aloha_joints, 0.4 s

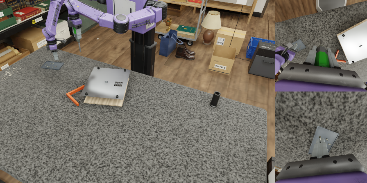R joints 108 55 37 92 -61 -60 75, 502 -372 63, 1 1 -100, 53 85 1, 2. L joints 84 -13 104 70 -55 -128 117, 425 -165 276, 0 0 -100, 19 98 0, 33. Torso joints 782. Base. Camera 1252 941 919, -62 -45 -65, -60 80 1
[1.474, -0.222, 1.815, 1.227, -0.962, -2.237, 2.034, 0.35, 1.889, 0.960, 0.646, 1.601, -1.072, -1.055, 1.315, 0.02, 0.782, 0.000, 0.000, 0.000]

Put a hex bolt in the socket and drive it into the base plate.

[1.481, -0.221, 1.817, 1.228, -0.954, -2.241, 2.039, 0.25, 1.849, 0.977, 0.743, 1.470, -0.443, -1.382, 1.297, 0.01, 0.780, 0.000, 0.000, 0.000]
